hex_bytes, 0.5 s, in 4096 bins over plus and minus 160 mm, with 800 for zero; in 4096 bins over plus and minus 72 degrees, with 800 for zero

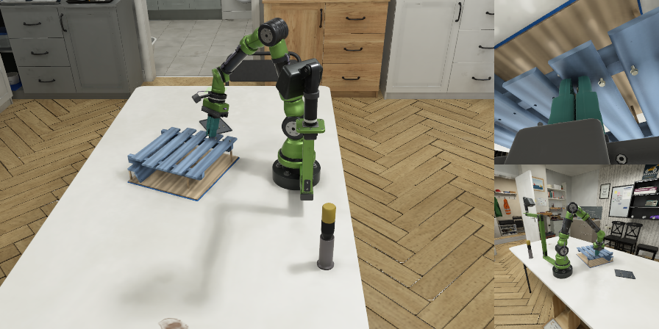R -163 862 1647, -21 96 -20, 71 1 -70, 6. Camera 971, -2 52 85, 100 3 0

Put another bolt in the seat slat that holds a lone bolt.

7EE802816800800800FFF
